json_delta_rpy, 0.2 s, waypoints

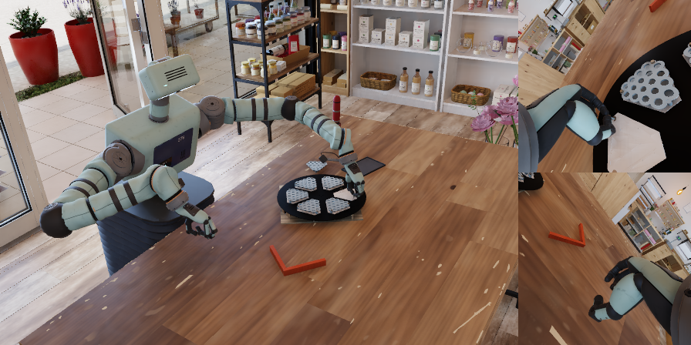R 504 -260 147, 0 0 -100, 98 18 0, 18, tips 14 18 91, 14 60 92, 5 36 62. L 685 304 41, -3 1 -100, -93 37 3, 0, tips 15 -31 90, 16 -44 92, 6 -37 54. Base. Camera 1402 -1101 1007, -55 68 -48, 80 59 -7

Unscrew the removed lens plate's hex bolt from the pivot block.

{"right": {"position": {"x": -0.3, "y": 0.3, "z": 0.4}, "grip": 0.23, "thumb": {"thumb_x": -0.4, "thumb_y": -0.3, "thumb_z": -0.2}, "index": {"index_x": 0.0, "index_y": 0.1, "index_z": 0.0}, "middle": {"middle_x": 0.0, "middle_y": 0.0, "middle_z": 0.1}}, "left": {"position": {"x": -1.6, "y": 0.6, "z": -0.6}, "rotation": {"roll": 0.0, "pitch": -0.3, "yaw": 13.6}, "thumb": {"thumb_x": 0.2, "thumb_y": -3.8, "thumb_z": -1.9}, "index": {"index_x": 0.5, "index_y": 4.5, "index_z": -2.4}, "middle": {"middle_x": 0.0, "middle_y": -0.5, "middle_z": -0.4}}, "base": {"forward": 0.0, "left": 0.1, "turn_left": 0.0}}
